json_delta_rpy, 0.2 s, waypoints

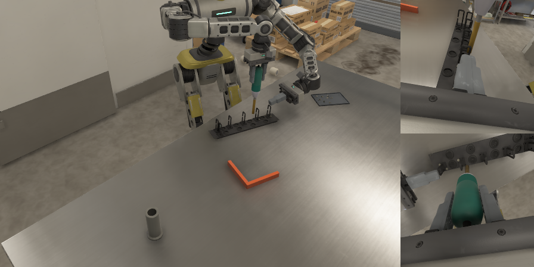R 447 -18 965, 0 1 -100, 1 -100 -1, 36. L 455 66 839, 1 -97 -24, -100 -1 -1, 0. Base. Camera 1400 -678 1590, -72 32 -62, 40 92 0

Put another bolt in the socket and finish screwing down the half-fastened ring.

{"right": {"position": {"x": 0.1, "y": 1.1, "z": -6.0}, "rotation": {"roll": 0.0, "pitch": 0.0, "yaw": 0.1}, "grip": 0.24}, "left": {"position": {"x": 0.8, "y": -2.1, "z": -10.1}}, "base": {"forward": -0.1, "left": 0.0, "turn_left": 0.0}}
